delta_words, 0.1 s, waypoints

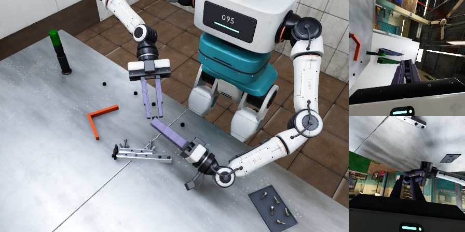R -55 697 599, 13 50 -86, 99 0 15, 26. L -51 711 574, -79 -35 51, 7 -87 -50, 16. Base. Camera 1723, 1 76 65, 100 -1 0

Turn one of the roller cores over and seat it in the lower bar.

R down 1 near 3 tipaway 0 L right 0 tipaway 0 close 6 B500500500
